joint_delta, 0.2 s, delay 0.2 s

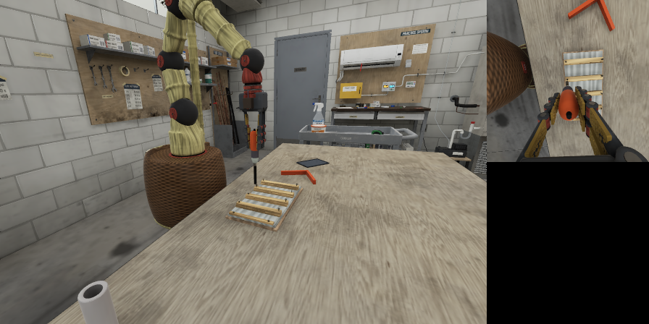R joints 12 -13 29 116 0 47 82, 411 -80 967, 2 0 -100, 100 -8 1, 33. Torso joints 141. Base. Camera 712 -817 1141, -41 86 -29, 91 42 -3

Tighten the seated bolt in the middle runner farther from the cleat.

R495500500500500500505490
